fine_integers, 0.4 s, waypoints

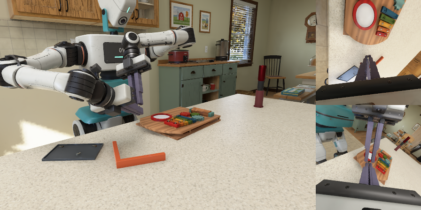R 468 -150 90, -27 84 -47, 82 46 34, 2. L 452 -142 119, 49 -26 -83, 82 46 34, 11. Base. Camera 1026 -543 283, -73 63 -25, 66 75 -2
46780,-14960,9041,-9267,-20219,-9846,178,45152,-14218,11913,13838,21432,611,1117,0,0,0

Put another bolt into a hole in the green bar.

46799,-15053,9073,-9267,-20218,-9846,279,45452,-14415,11512,13831,21425,596,817,3,1,-1
